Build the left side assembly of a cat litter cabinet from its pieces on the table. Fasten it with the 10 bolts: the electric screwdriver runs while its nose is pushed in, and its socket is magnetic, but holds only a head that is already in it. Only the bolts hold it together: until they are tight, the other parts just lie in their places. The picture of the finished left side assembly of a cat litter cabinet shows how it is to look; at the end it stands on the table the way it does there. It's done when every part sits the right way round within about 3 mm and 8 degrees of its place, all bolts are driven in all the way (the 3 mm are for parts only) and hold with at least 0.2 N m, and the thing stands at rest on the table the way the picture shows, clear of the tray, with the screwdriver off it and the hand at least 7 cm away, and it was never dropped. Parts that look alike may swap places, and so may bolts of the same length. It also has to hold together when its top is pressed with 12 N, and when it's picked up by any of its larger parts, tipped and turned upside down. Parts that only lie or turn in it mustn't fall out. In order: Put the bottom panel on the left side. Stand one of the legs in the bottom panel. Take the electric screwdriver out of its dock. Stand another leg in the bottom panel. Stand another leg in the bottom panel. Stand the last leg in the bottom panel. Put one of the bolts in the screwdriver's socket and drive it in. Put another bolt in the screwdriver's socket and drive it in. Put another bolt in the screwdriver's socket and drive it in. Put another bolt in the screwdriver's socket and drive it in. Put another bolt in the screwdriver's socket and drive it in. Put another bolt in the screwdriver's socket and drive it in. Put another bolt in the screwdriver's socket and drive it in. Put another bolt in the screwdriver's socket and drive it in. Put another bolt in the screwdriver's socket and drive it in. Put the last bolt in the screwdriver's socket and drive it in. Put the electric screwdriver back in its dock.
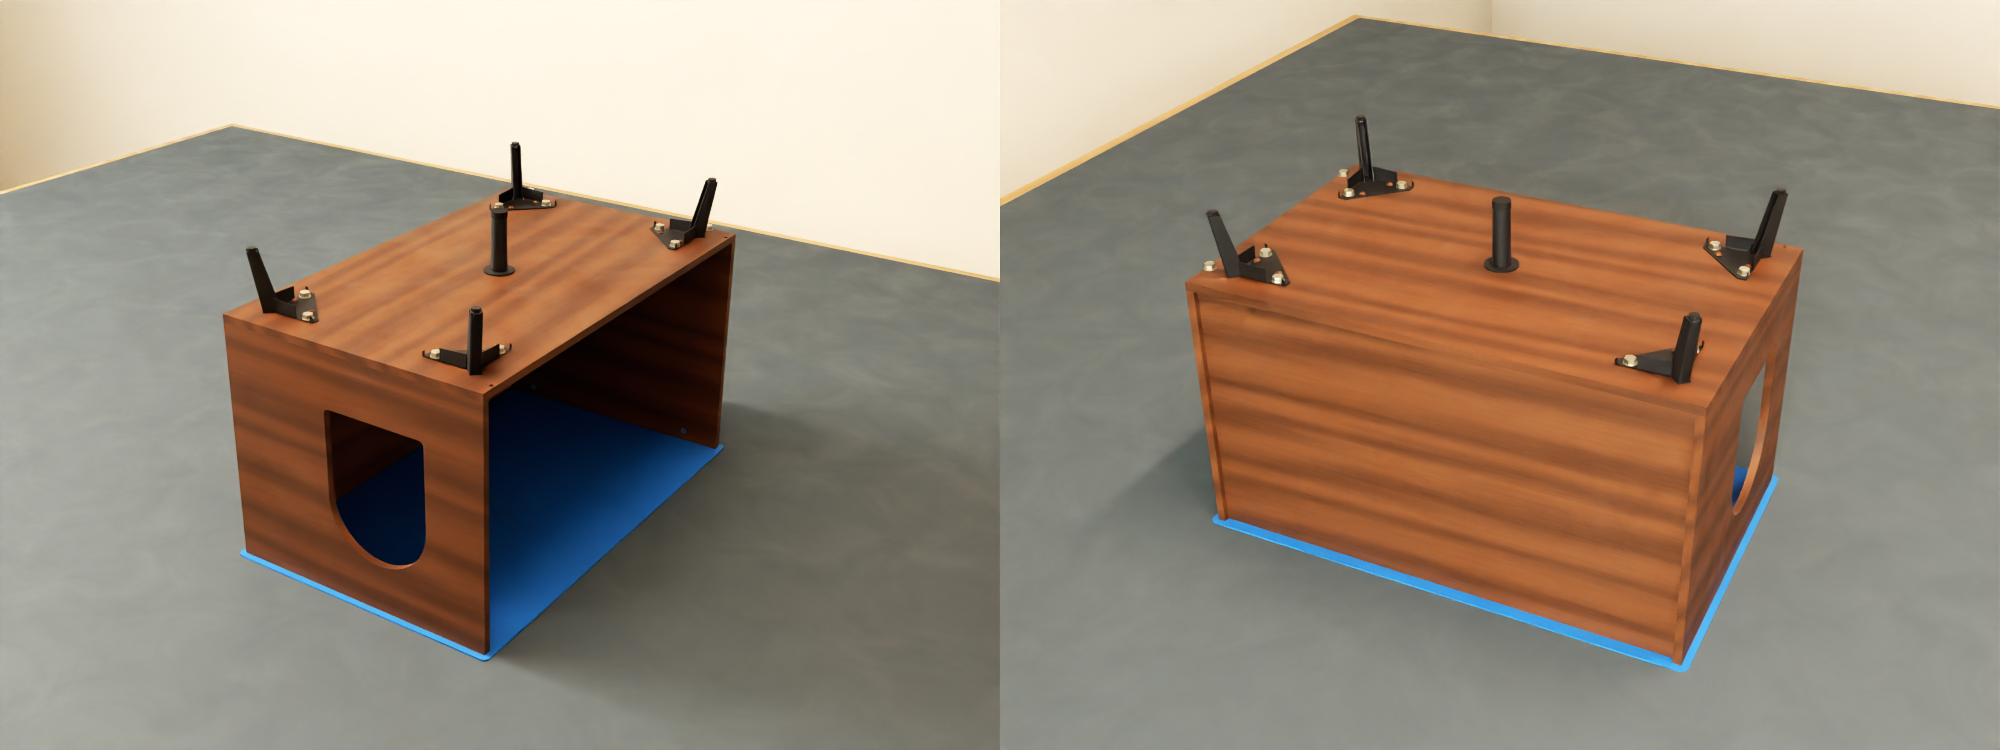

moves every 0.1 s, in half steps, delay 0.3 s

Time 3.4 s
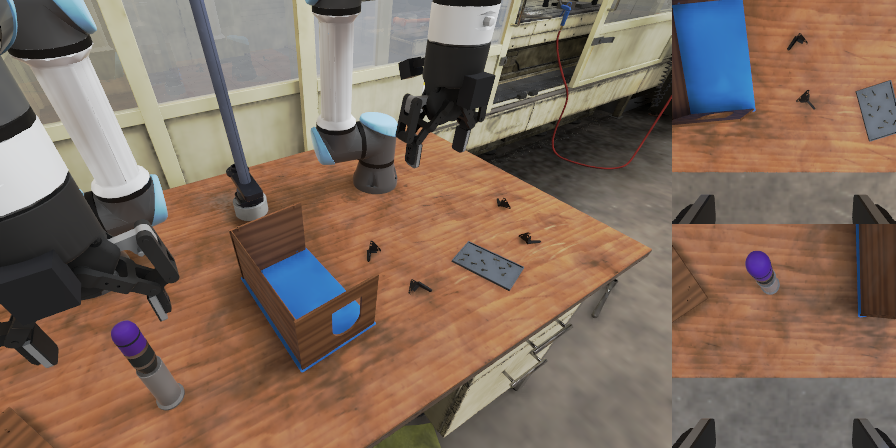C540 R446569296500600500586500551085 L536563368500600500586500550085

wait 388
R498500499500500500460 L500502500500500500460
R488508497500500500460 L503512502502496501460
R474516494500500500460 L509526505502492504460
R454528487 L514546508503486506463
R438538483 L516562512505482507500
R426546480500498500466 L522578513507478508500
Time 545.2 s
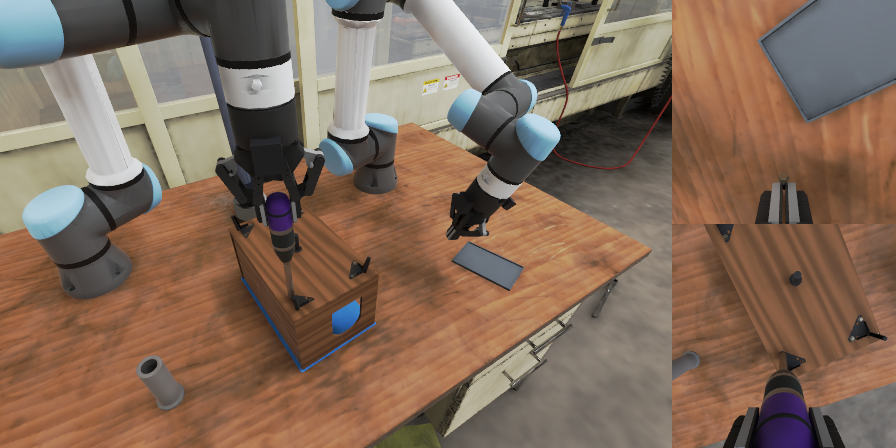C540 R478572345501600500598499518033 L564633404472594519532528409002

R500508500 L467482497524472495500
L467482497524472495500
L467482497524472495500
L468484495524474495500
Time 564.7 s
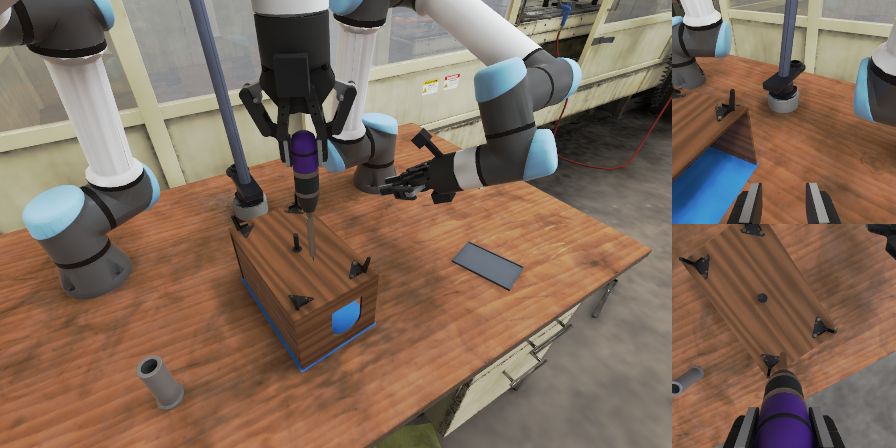C540 R487555347501600501600499501033 L525601407424548543550500587030

R501536503
R499520502
R500506500
hold
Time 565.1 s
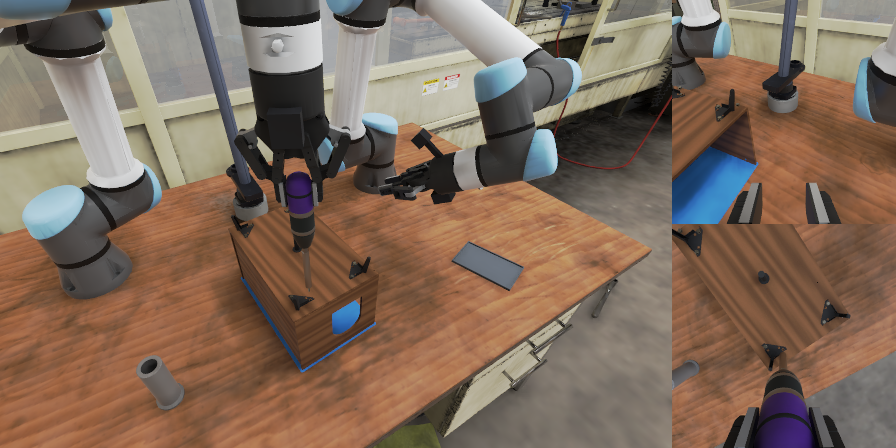C540 R486565344501600500600499501033 L525601407424548544550500587030

hold
hold
hold
hold
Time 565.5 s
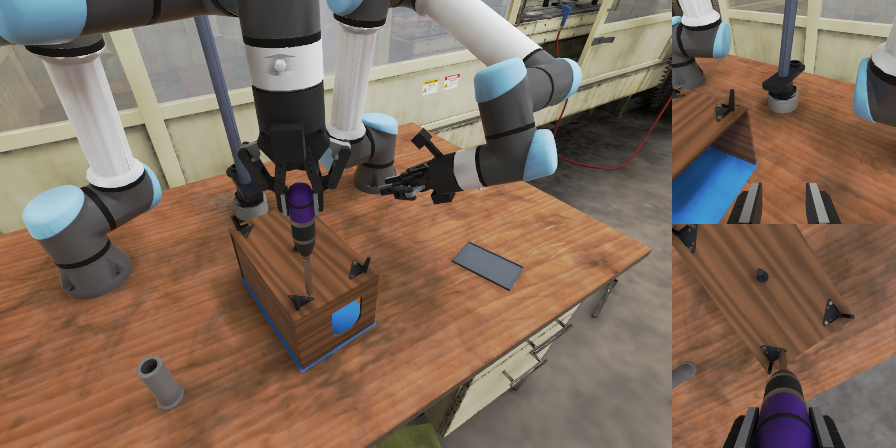C540 R486567343501600500600499501033 L525601407424548544550500587030

hold
hold
hold
hold
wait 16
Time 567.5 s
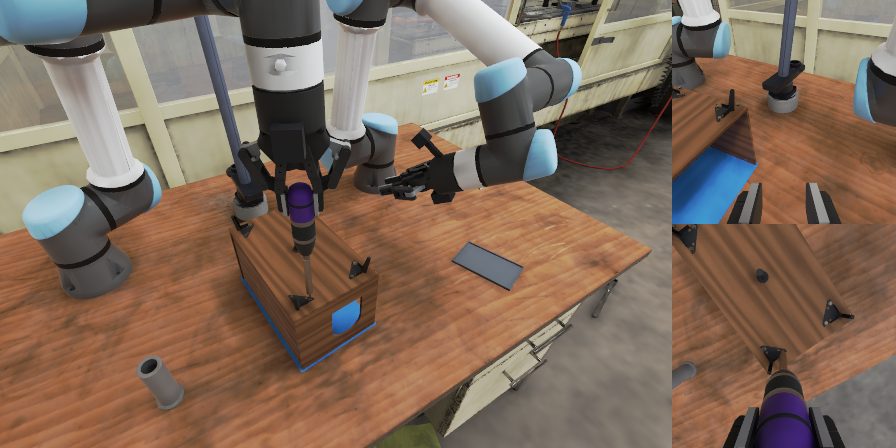C540 R486567344501600500600499501033 L525601407424548544550500587030

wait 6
R500502500
R500506500
R500508500
R500506500
R500504500
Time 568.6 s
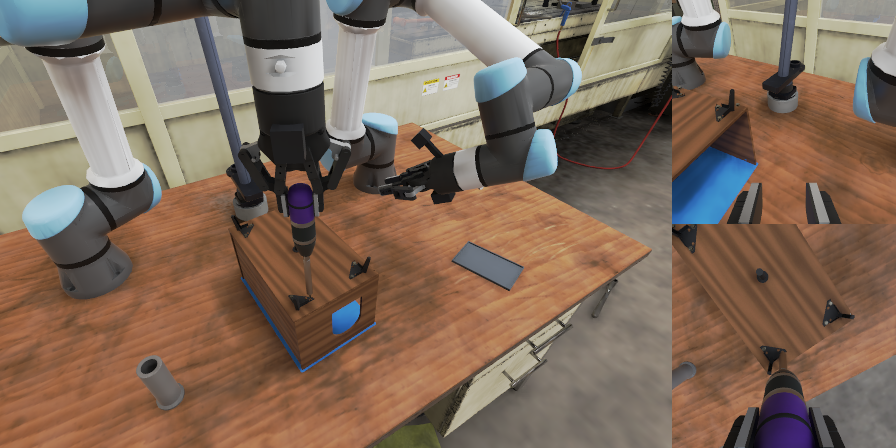C540 R486568343501600500600499501033 L525601407424548544550500587030

R500504500
R500504500
R500504500
R500502500
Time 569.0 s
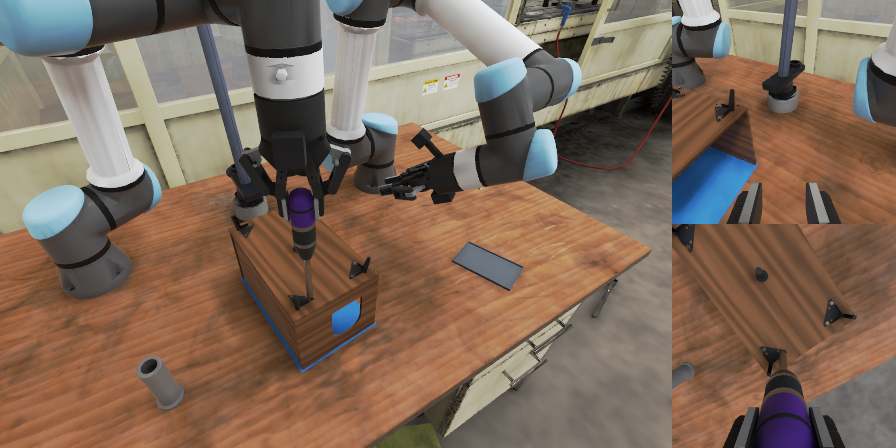C540 R486569343501600500600499501033 L525601407424548544550500587030

R500502500
R500502500
hold
hold
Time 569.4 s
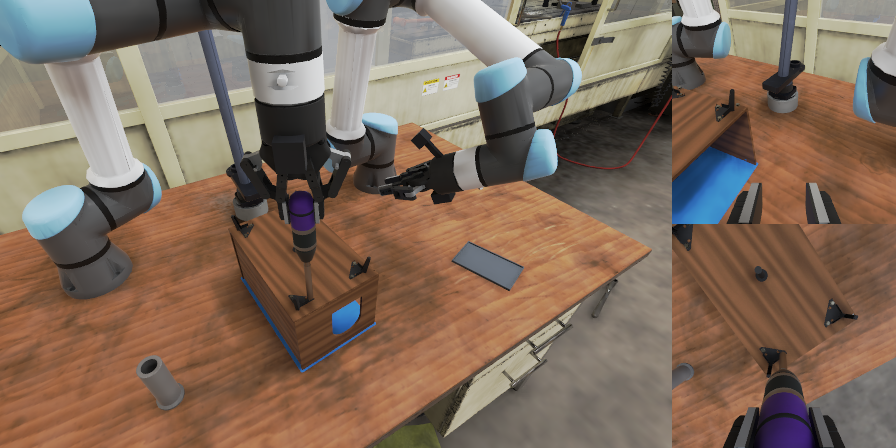C540 R486570343501600500600499501033 L525601407424548544550500587030

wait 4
R500502500
R500506500
R500508500
R500510500
hold
hold
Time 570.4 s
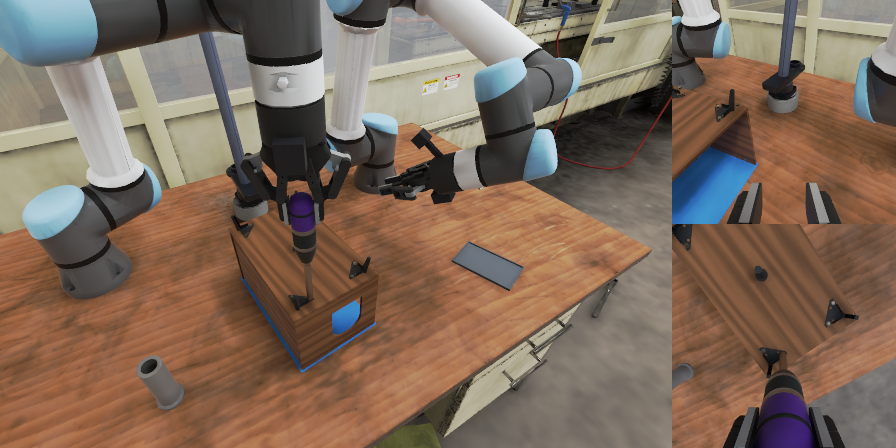C540 R486571343501600500600499501033 L525601407424548544550500587030

hold
R500508500
hold
hold
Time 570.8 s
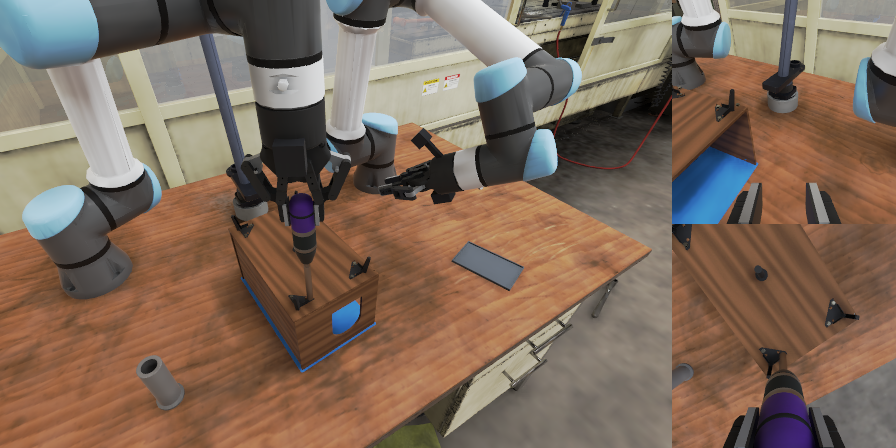C540 R486571343501600500600499501033 L525601407424548544550500587030

hold
hold
hold
hold
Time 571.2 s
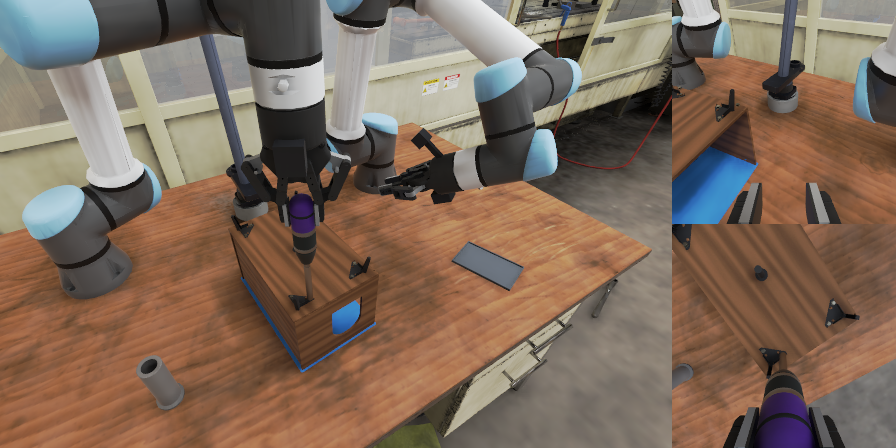C540 R486571343501600500600499501033 L525601407424548544550500587030

R500508500
hold
hold
hold
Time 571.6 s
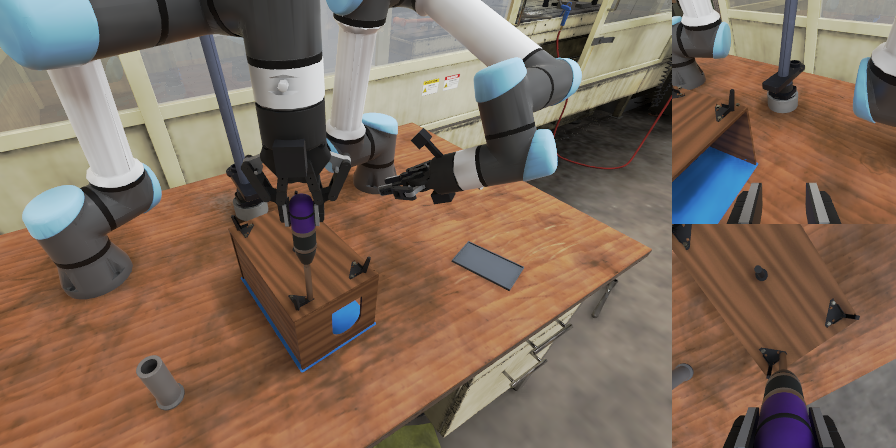C540 R486572343501600500600499501033 L525601407424548544550500587030

hold
hold
hold
R500508500
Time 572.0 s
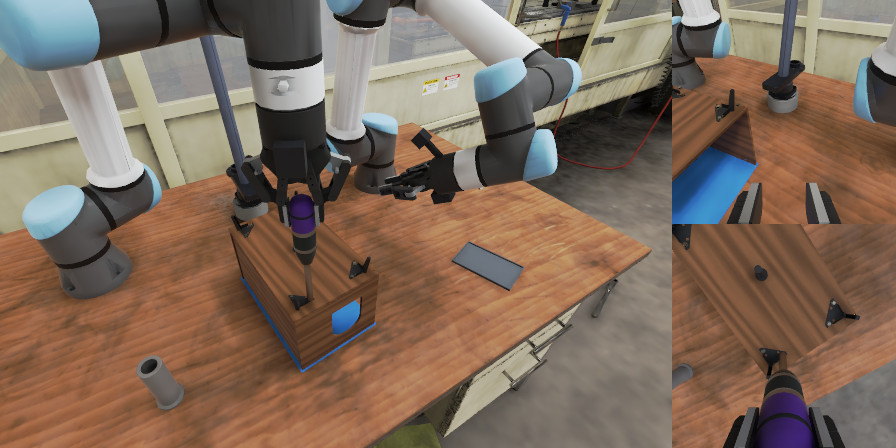C540 R486572343501600500600499501033 L525601407424548544550500587030

hold
hold
hold
hold
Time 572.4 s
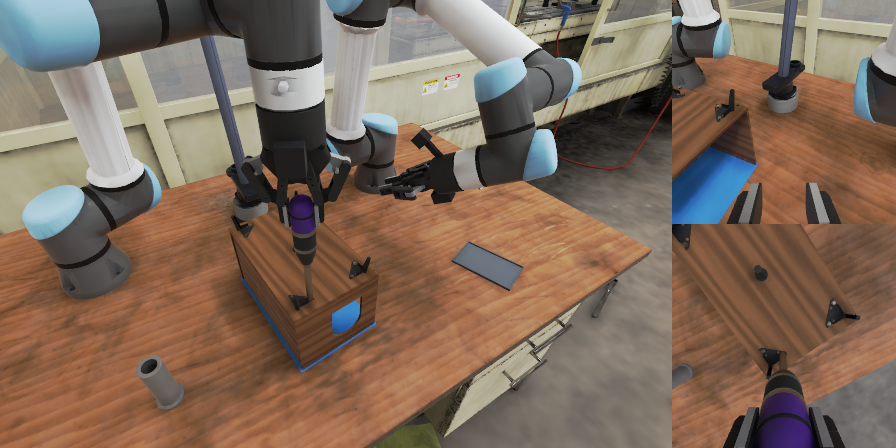C540 R486572343501600500600499501033 L525601407424548544550500587030

hold
R500508500
hold
hold
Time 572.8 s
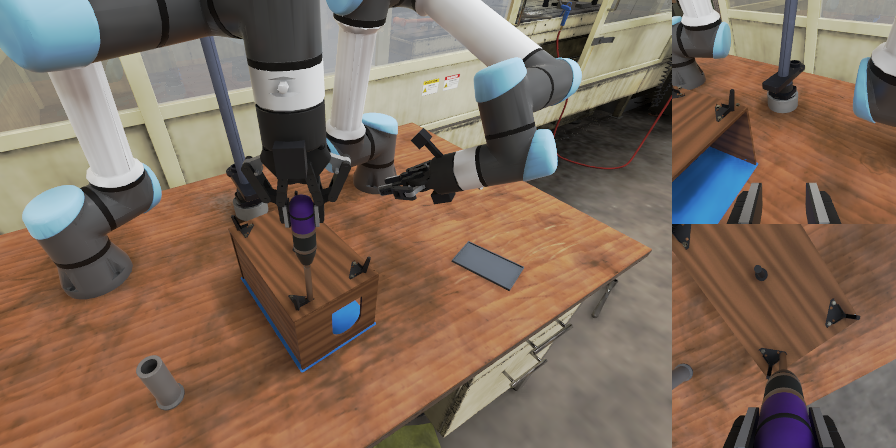C540 R486572343501600500600499501033 L525601407424548544550500587030

hold
hold
hold
hold
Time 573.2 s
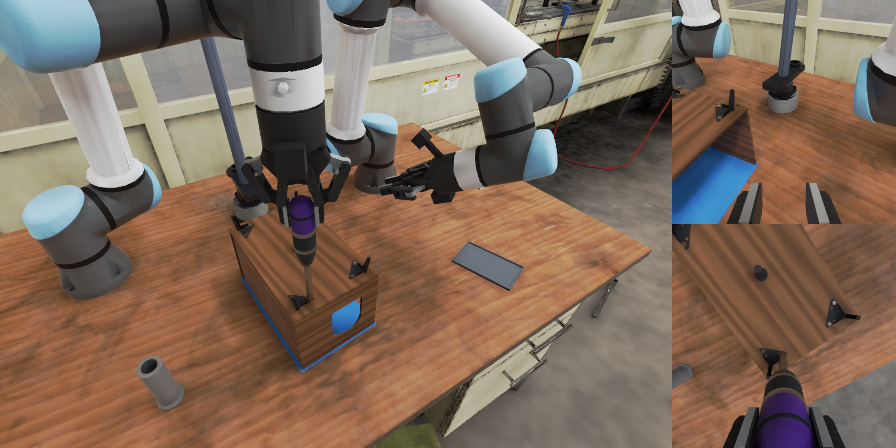C540 R486572343501600500600499501033 L525601407424548544550500587030

R500508500
hold
hold
hold
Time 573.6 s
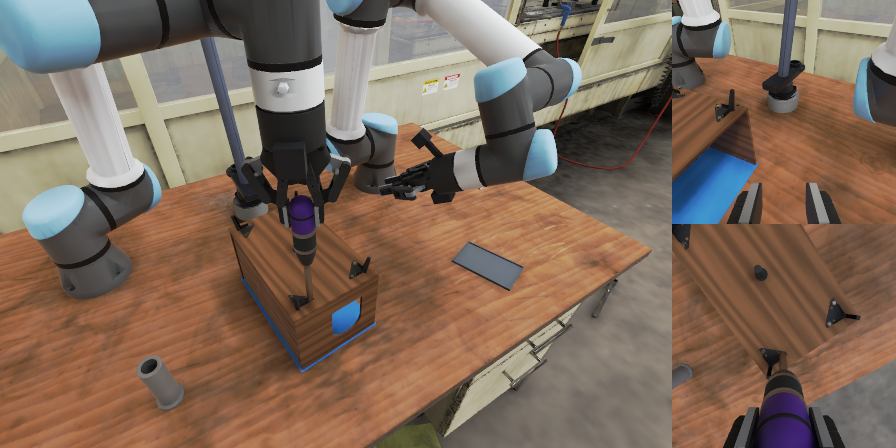C540 R486572343501600500600499501033 L525601407424548544550500587030

hold
hold
hold
hold
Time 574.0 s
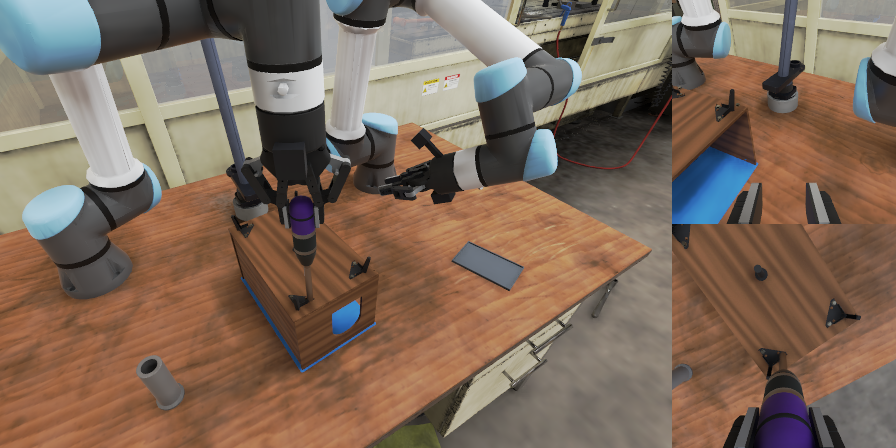C540 R486572343501600500600499501033 L525601407424548544550500587030

hold
hold
hold
hold
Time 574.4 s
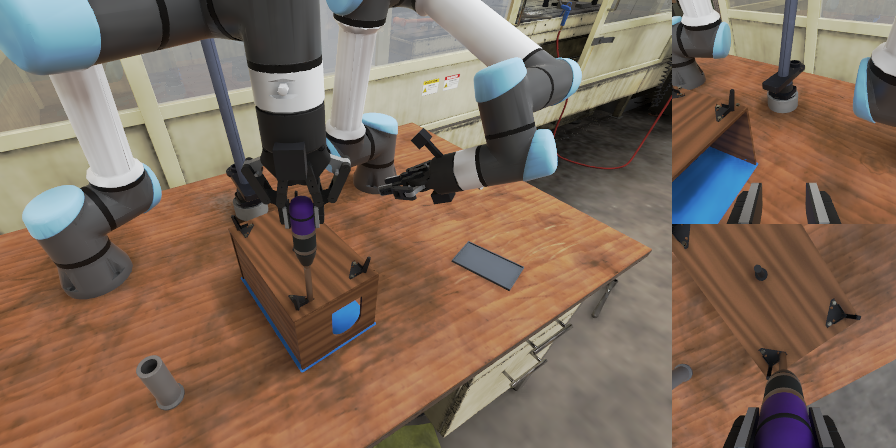C540 R486572343501600500600499501033 L525601407424548544550500587030

hold
hold
hold
hold
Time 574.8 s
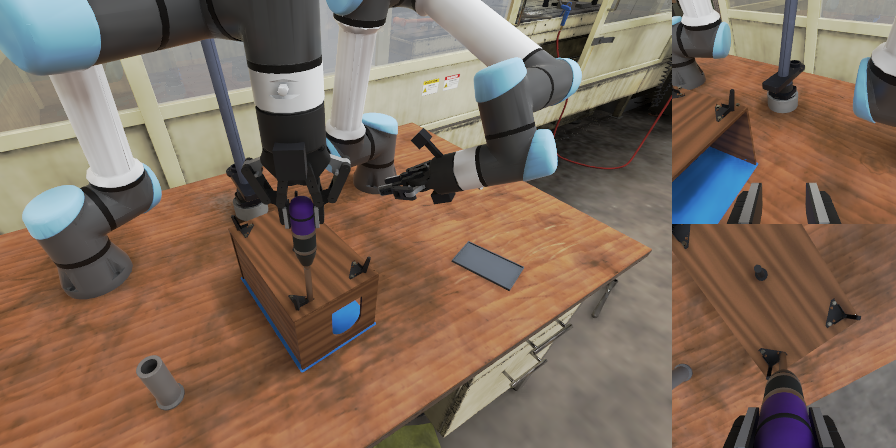C540 R486572344501600500600499502033 L525601407424548544550500587030

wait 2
R500498500
R500486500
R500472500
R500458500
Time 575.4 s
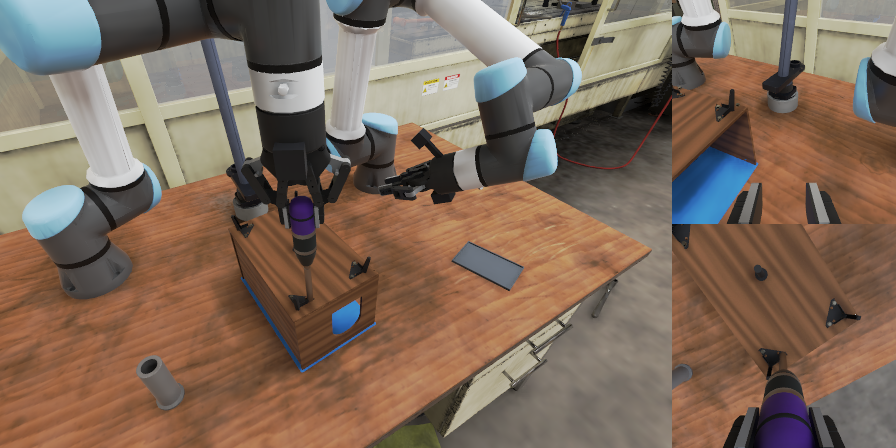C540 R486572344501600500600499501033 L525601407424548544550500587030

R500454500
R500456500500500500500
R500462500
R500472500
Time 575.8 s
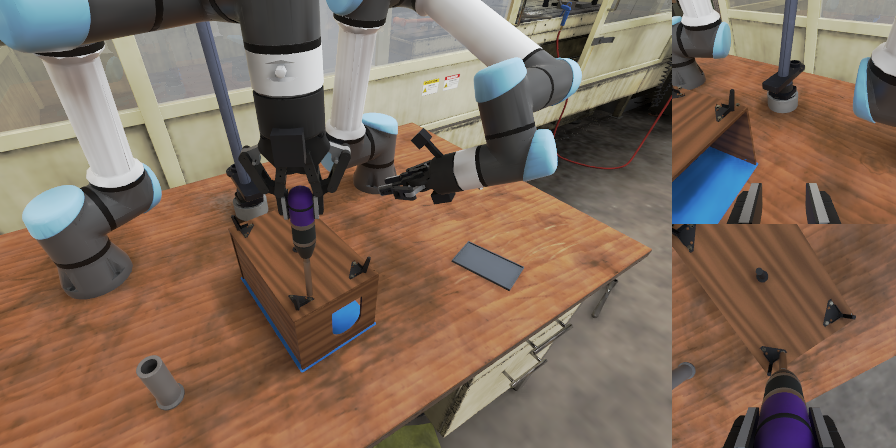C540 R486566344501600500600499501033 L525601407424548544550500587030

R500484500
hold
hold
hold
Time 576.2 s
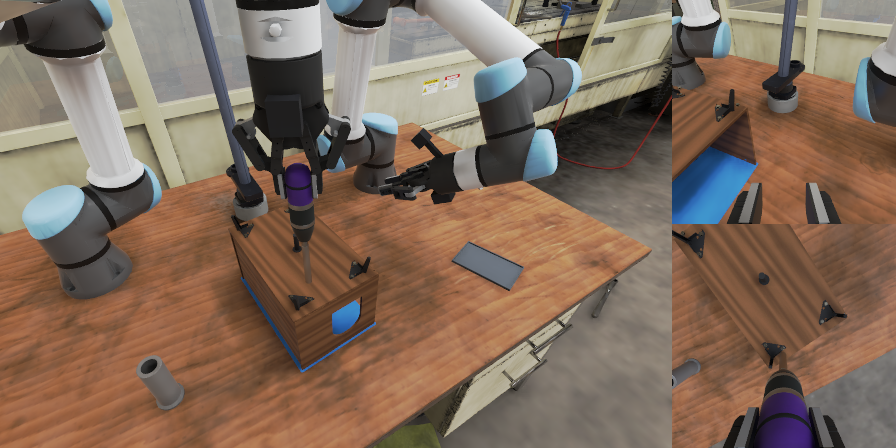C540 R486559344501600500600499501033 L525601407424548544550500587030

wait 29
R498496499
R495484497
R487474495
R468470488
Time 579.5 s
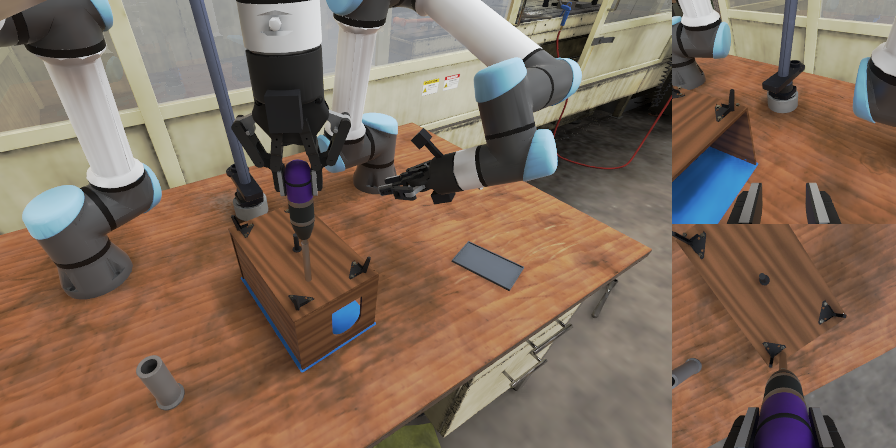C540 R486559343501600500600499501033 L525601407424548544550500587030

R447476480
R427486474
R416496469
R410504468
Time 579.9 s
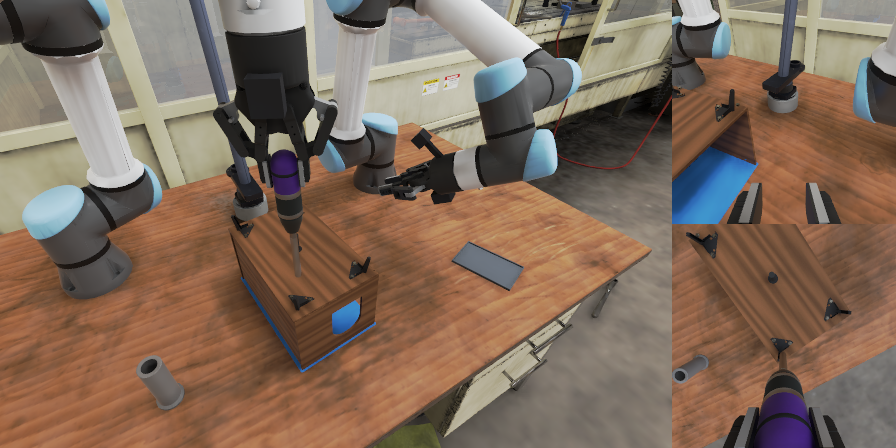C540 R479553341501600500600499501033 L525601407424548544550500587030

R408512467
R410518468
R411522469
R413526470
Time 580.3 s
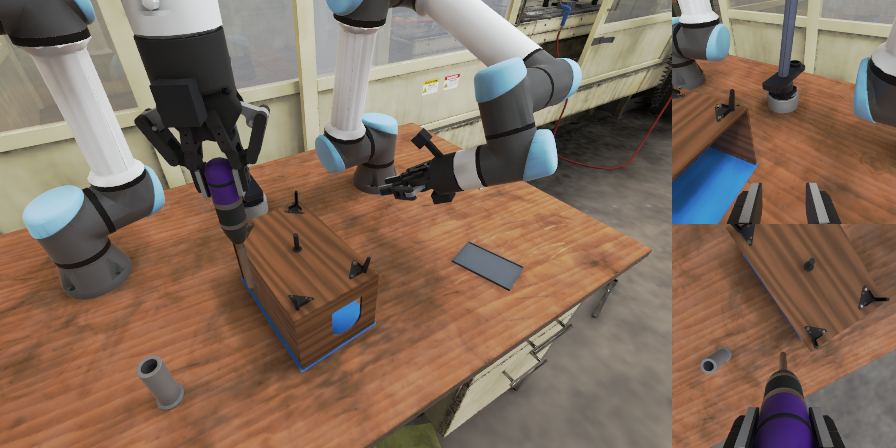C540 R460555334502600500600498501033 L525601407424548544550500587030

R416530469
R418534470
R419540471
R426546473
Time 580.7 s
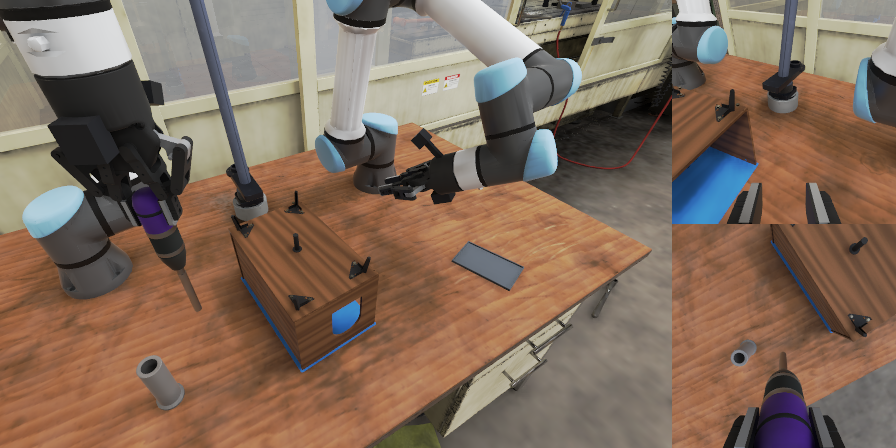C540 R441561328502600500600498501033 L525601407424548544550500587030

R437548477499502502500
R456546484
R474542489
R490532494
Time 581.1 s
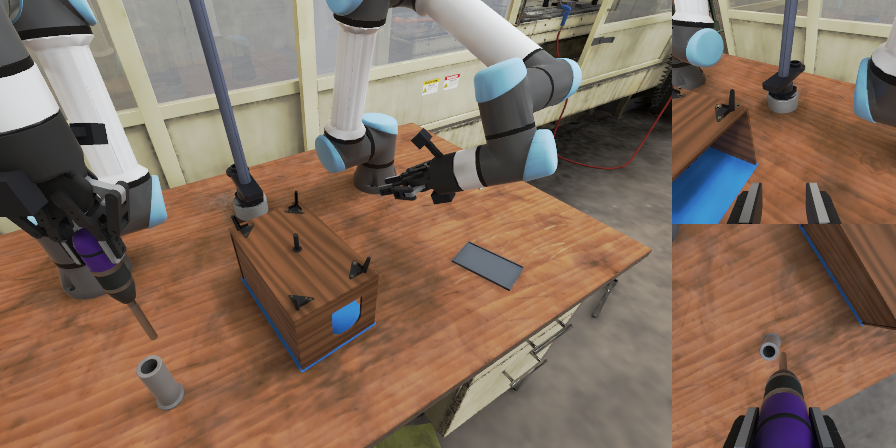C540 R425571322501600500600499501033 L525601407424548544550500587030

R498522499
R500512500
hold
hold
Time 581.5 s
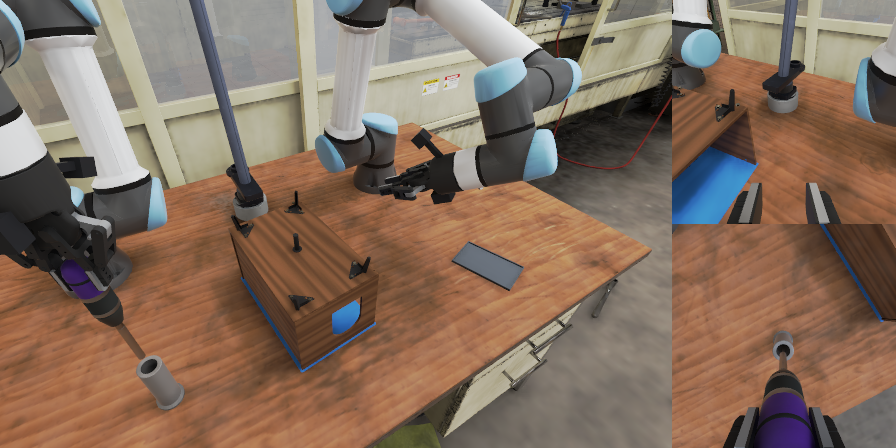C540 R421579320501600500600499500033 L525601407424548544550500587030

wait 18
R500506500
R502514501
R502520501
R500522500
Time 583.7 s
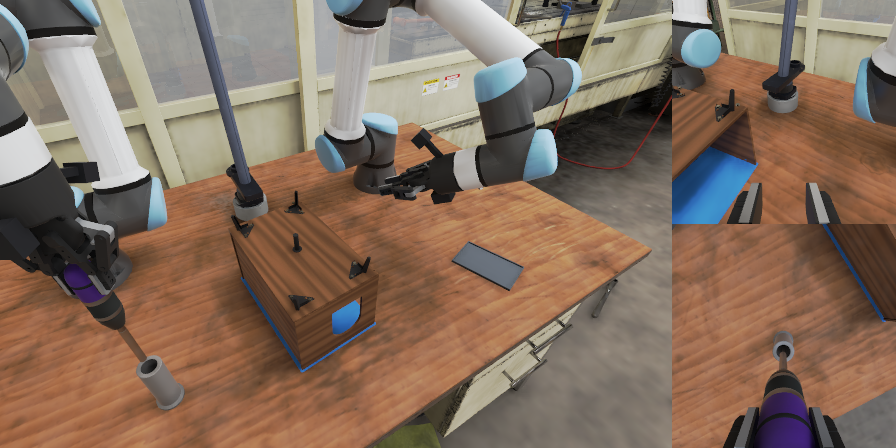C540 R421579320501600500600499500033 L525601407424548544550500587030

R498534499
R500548500
R500558500
R502562501
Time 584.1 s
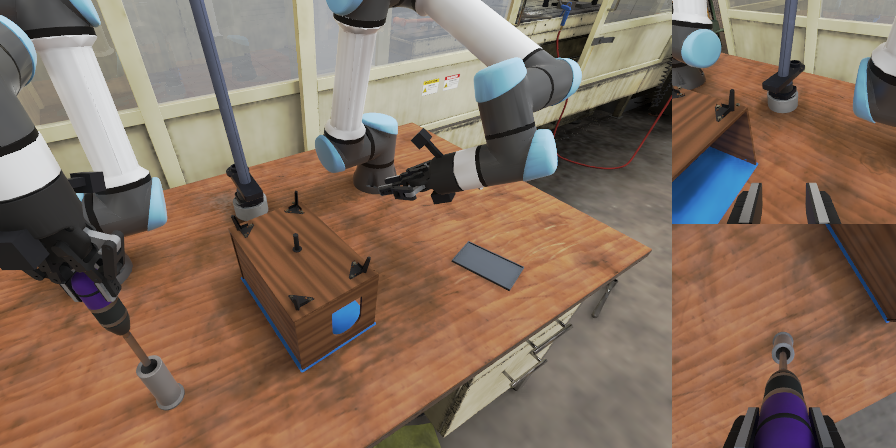C540 R421585320501600500600499500033 L525601407424548544550500587030

R502562501
R500560500
R500548500
R500536500
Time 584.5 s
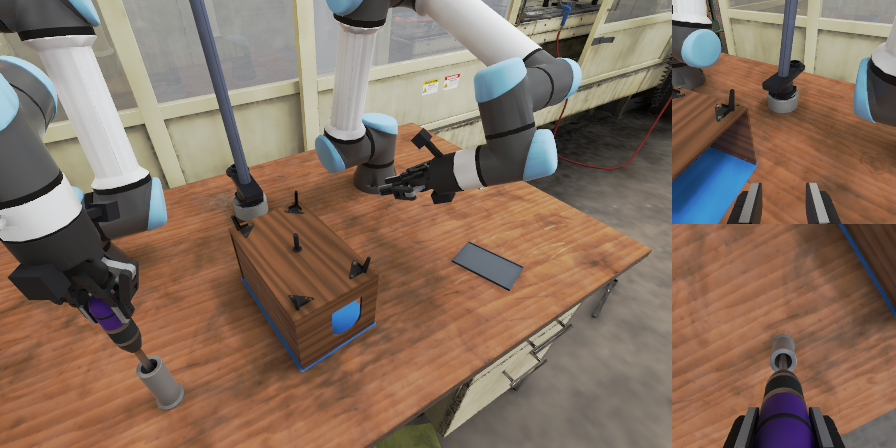C540 R422598321501600500600499500033 L525601407424548544550500587030

R500524500
R499518502
R500512500
R500508500
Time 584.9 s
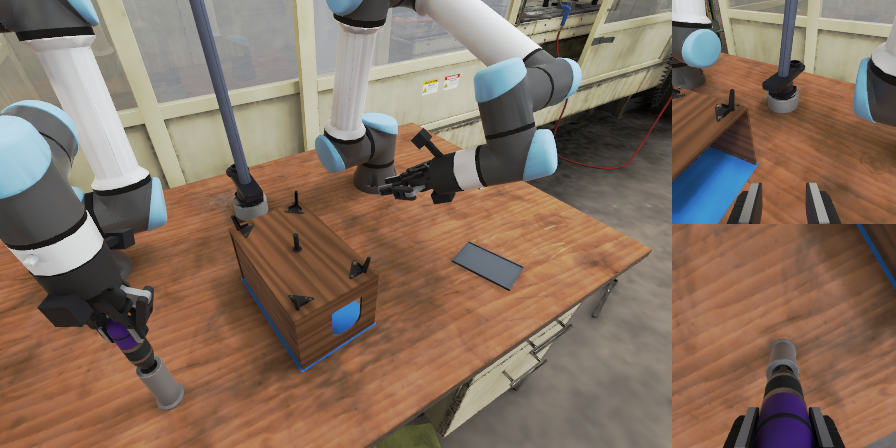C540 R422608320501600500600499500033 L525601407424548544550500587030

hold
hold
hold
hold
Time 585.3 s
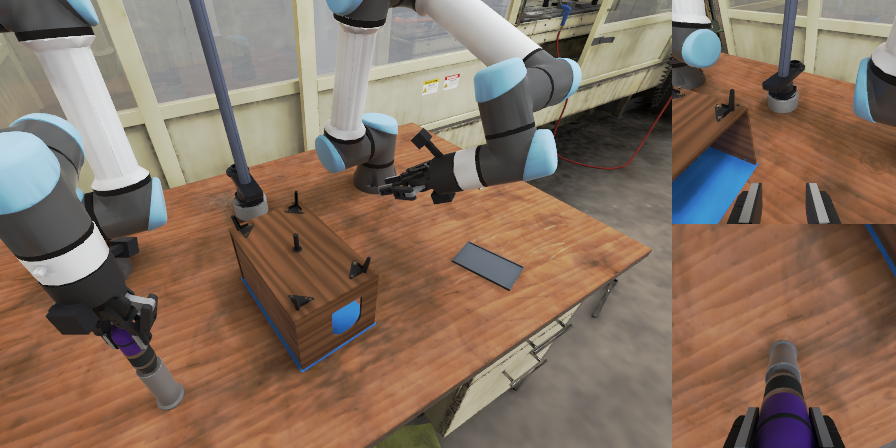C540 R421611320500600500600500500033 L525601407424548544550500587030

hold
R500502500501500498518
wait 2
R500500500
R500498500
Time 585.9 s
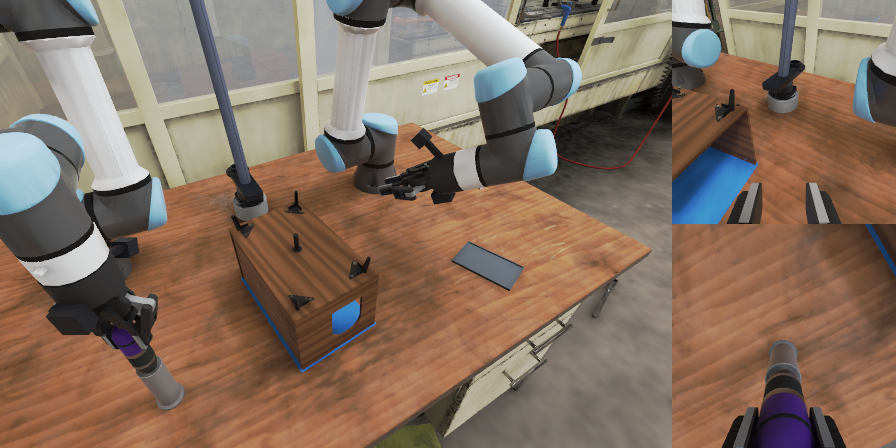C540 R421611321501600500600499500052 L525601407424548544550500587030

R500488500
R500476500
R500458500
R500442500
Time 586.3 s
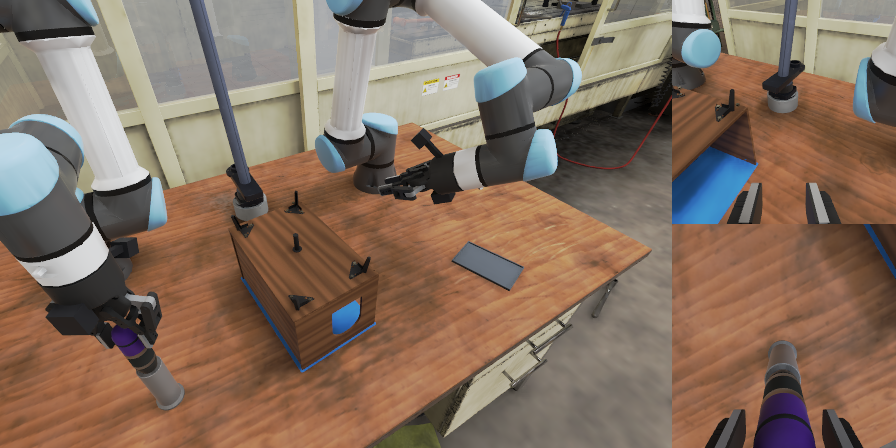C540 R421610321501600500600499500052 L525601407424548544550500587030

R502436501
R502438501
R500450500
R500462500
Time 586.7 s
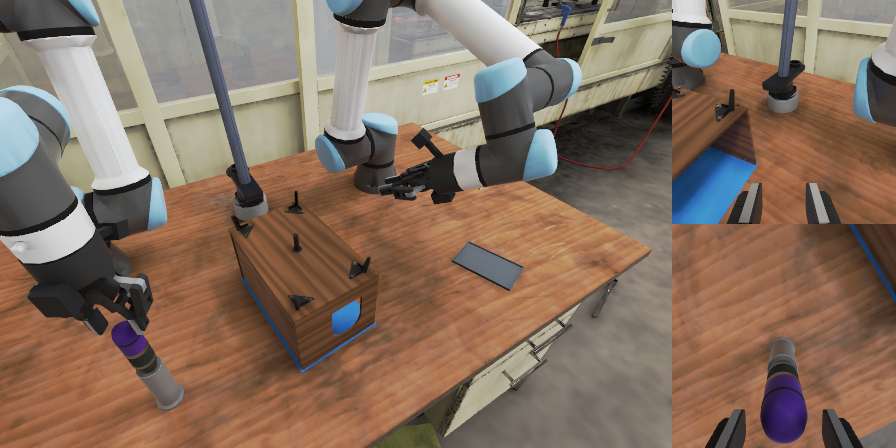C540 R422599321501600500600499500052 L525601407424548544550500587030

R501480498
hold
R500500500
hold
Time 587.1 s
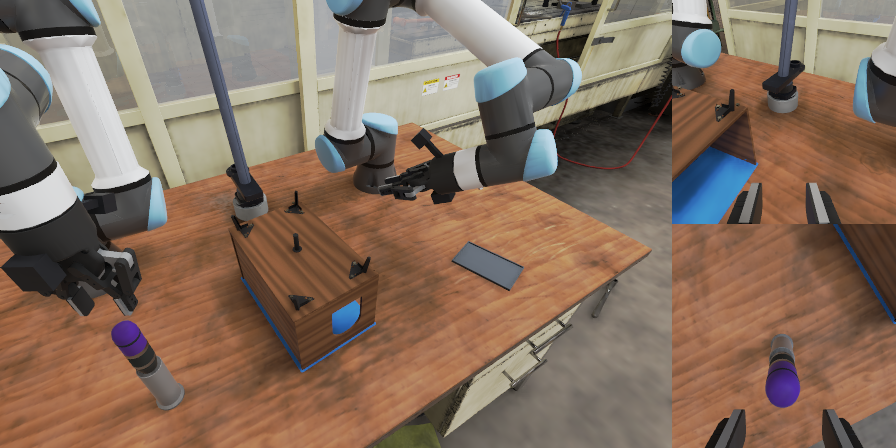C540 R422590321501600500600499500052 L525601407424548544550500587030

hold
hold
hold
hold
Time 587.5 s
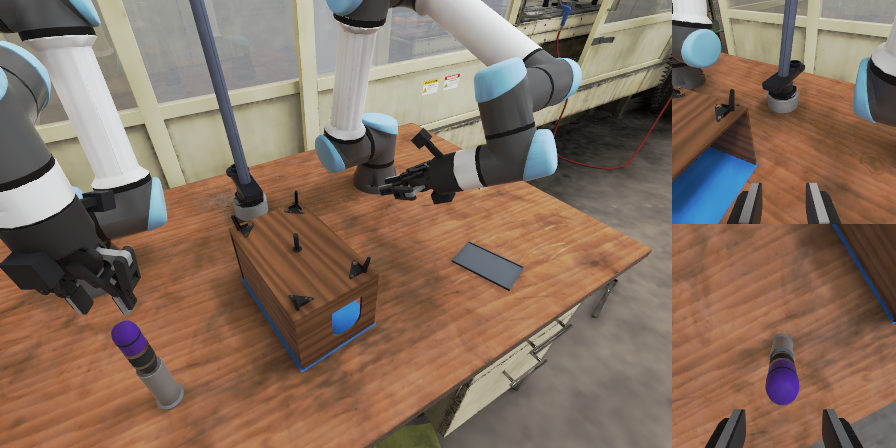C540 R422590321501600500600499500052 L525601407424548544550500587030

hold
hold
hold
hold
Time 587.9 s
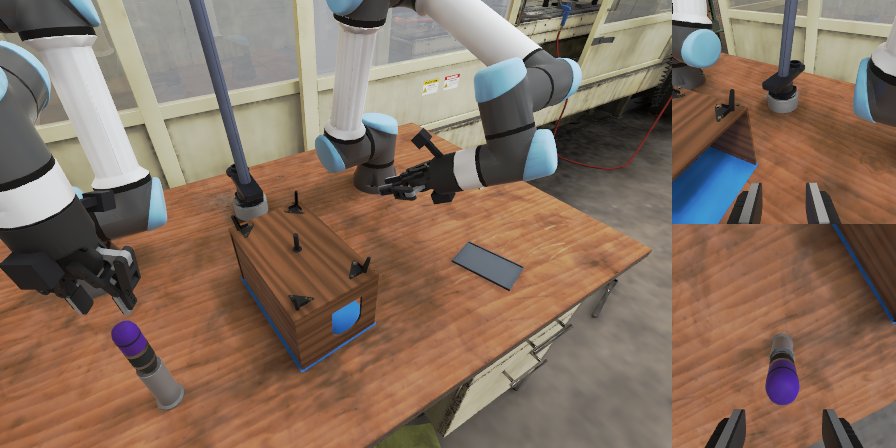C540 R422590321501600500600499500052 L525601407424548544550500587030

done
